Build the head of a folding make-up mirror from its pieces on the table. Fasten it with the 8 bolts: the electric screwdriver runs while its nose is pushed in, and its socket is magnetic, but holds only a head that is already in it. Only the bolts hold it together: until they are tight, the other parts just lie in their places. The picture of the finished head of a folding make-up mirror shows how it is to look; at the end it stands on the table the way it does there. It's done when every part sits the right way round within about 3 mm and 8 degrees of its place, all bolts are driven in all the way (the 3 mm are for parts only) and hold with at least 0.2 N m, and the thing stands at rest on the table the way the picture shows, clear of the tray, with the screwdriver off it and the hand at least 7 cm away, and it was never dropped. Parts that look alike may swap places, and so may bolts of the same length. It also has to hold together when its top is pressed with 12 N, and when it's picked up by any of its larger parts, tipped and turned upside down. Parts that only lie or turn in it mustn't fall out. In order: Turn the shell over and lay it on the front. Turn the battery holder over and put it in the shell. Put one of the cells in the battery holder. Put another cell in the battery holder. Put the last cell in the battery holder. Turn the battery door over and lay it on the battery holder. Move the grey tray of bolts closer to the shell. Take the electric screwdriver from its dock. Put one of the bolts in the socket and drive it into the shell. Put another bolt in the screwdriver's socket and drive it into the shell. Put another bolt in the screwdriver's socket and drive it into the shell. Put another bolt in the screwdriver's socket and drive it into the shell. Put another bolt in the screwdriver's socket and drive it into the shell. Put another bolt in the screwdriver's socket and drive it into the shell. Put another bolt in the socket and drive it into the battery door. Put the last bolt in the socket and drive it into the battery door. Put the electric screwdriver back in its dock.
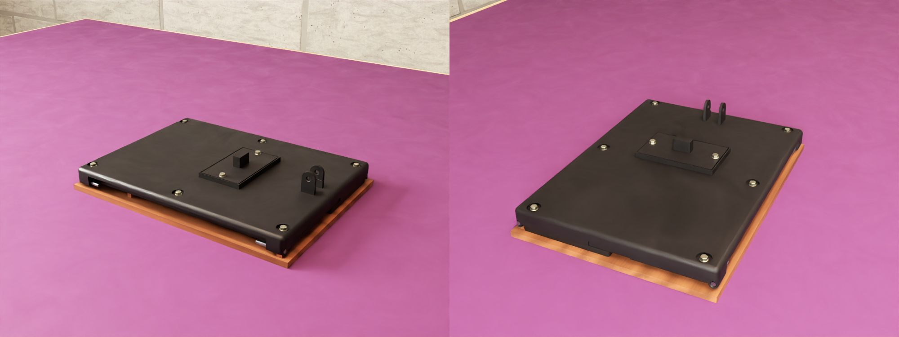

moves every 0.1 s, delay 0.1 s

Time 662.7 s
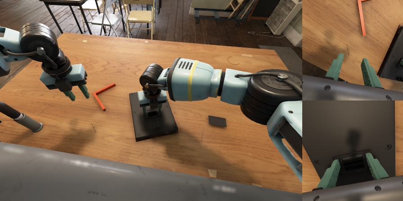C554 R506630328500600500598500522050e570555291 L438596321500600500598500522040e376525278 E509554

hold
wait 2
R500498500
R500495500
R500490500
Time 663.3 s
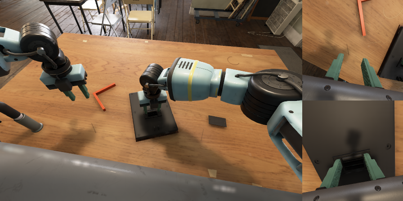C554 R506630328500600500598500522050e571554291 L438596321500600500598500522040e376525278 E509554

R500487500
R500486501
R500486501
R500489501
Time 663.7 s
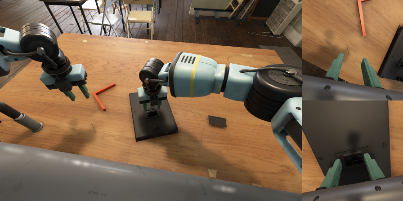C554 R506624328500600500598500522050e571551292 L438596321500600500598500522040e376525278 E509554

R500494500
hold
hold
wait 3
E494500
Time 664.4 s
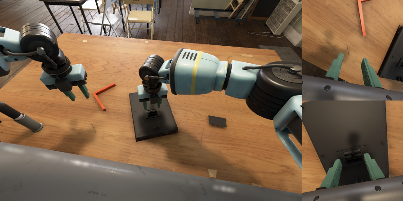C554 R506622328500600500598500522050e572550292 L438596321500600500598500522040e376525278 E509554

E474500
E451500
R500499500 E440500
E451500
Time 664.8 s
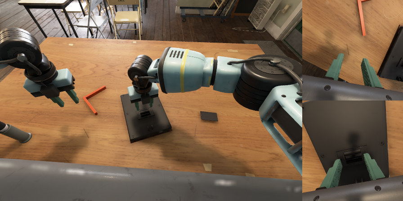C554 R490622327500600500593500537050e561550302 L424596309500600500593500537040e370525257 E500554

hold
hold
hold
hold
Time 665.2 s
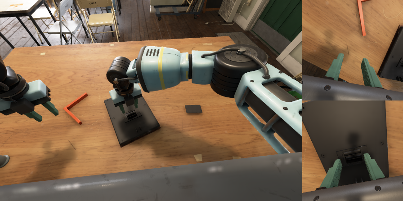C554 R480622325500600500589500546050e553550307 L417596301500600500589500546040e368525243 E494554

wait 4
R501500500
R504499500500499500500
R509497500500497500500
R519495498500495500500
R530495497500493500500
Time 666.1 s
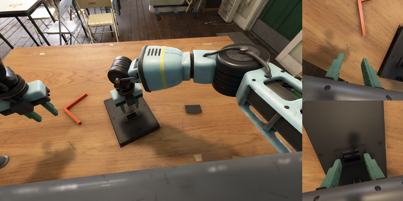C554 R484621325500600500587500549050e559549308 L417596301500600500589500546040e368525243 E494554

R540497496500490500500
R547499495500488500500
R550499495500488500500
R551500496500488500500
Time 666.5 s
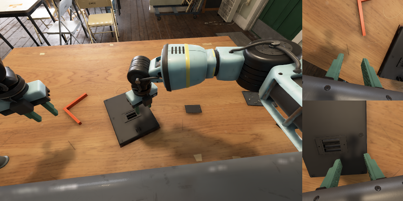C554 R502620323500600500578500562050e579547308 L417596301500600500589500546040e368525243 E494554

R551500496499487499500e547493492
R552501496499487499500
R551500496500488499500
R551499496500488500500
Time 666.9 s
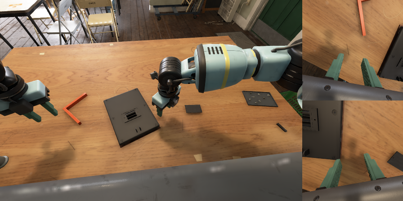C554 R525619321500600500565500576050e600544303 L417595301500600500589500546040e368524243 E494554

R551500496499487500500e544494479
R551501496499487499505
R552502496500488499500
R552502495500488500500
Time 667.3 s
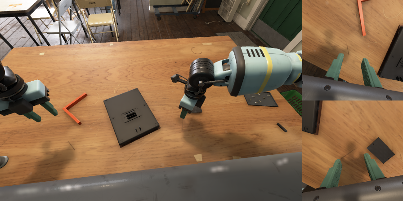C554 R547619319500600500549500587055e619542292 L417595301500600500589500546040e368524243 E494554

R552501495500487500500e537495468
R551499496500487499500
R551498497500488499500
R551499497500488500500
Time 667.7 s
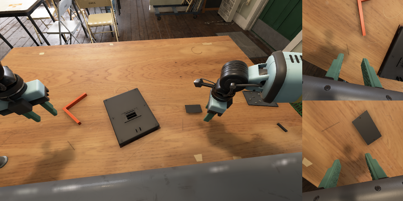C554 R567619317500600500533500594055e631540281 L417595300500600500589500546040e368524243 E494554

R551500497500487500500
R552499496500487499500e521498464
R552499495500487499500
R552500495500487500500
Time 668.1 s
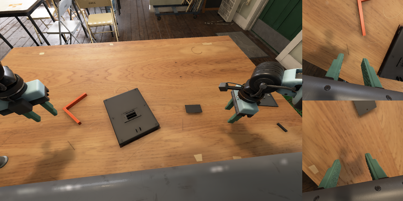C554 R593619316500600500512500599055e645541261 L417595301500600500589500546040e368524243 E494554

R552501495499487500500
R551500496500487500500
R550501496500488499500
R550501496500488499500
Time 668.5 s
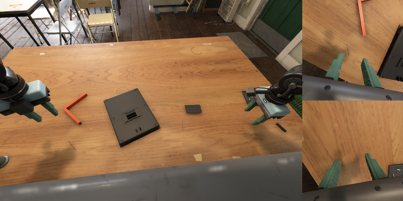C554 R616620314499600499492500600055e650542247 L417596301500600500589500546040e368525243 E494554

R551500496500487500500
R551499496500487500500
R549501496500488499500
R546504496500488499500
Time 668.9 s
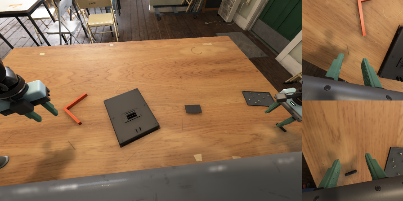C554 R638620312499600499474500596055e651542240 L417596301500600500589500546040e368525243 E494554

R537509496500490499500
R527513498500493500500
R516517499500496500500
R507518500
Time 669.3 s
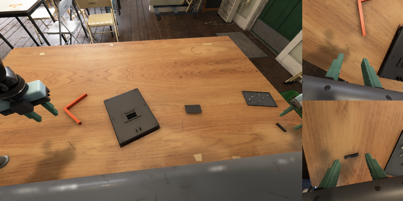C554 R653624311499600499461500592055e651543240 L417596301500600500589500546040e368525243 E494554

R503514500
R501509500
hold
R499501500
